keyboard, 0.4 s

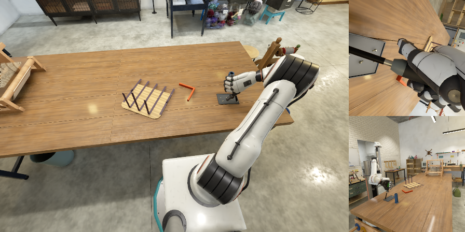R 349 668 685, -41 52 75, -76 26 -60, 0, tips 92 136 112, 31 62 109, 7 58 94, -17 60 85, -41 64 74. Base. Camera 789, 0 85 53, 100 0 0

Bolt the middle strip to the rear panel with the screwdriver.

> a30 f33 s10 k6 q10 l12
